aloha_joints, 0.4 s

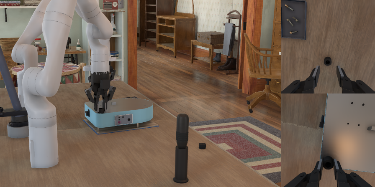R joints 41 24 -3 118 2 38 56, 321 -78 116, 0 0 -100, 98 20 0, 26. L joints -47 43 -40 103 36 47 68, 479 491 76, 0 0 -100, -98 -18 0, 43. Camera -65 -1671 565, 32 92 -24, 94 -33 1
[-0.813, 0.756, -0.693, 1.798, 0.636, 0.827, 1.191, 0.50, 0.721, 0.414, -0.056, 2.060, 0.031, 0.671, 0.980, 0.30]

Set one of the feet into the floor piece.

[-0.813, 0.756, -0.693, 1.798, 0.636, 0.827, 1.191, 0.50, 0.721, 0.416, -0.055, 2.062, 0.031, 0.667, 0.980, 0.49]
